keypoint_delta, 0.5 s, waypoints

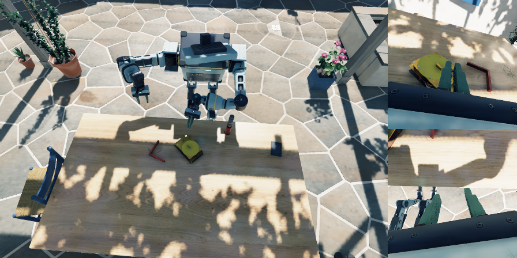R -346 1150 887, 0 99 -13, -98 -3 -18, 47. L -29 1247 745, -26 29 -92, -96 -7 25, 6. Base. Camera 2187, 0 86 50, 100 0 0

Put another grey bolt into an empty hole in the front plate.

R500500500 L475578500505492496494489499
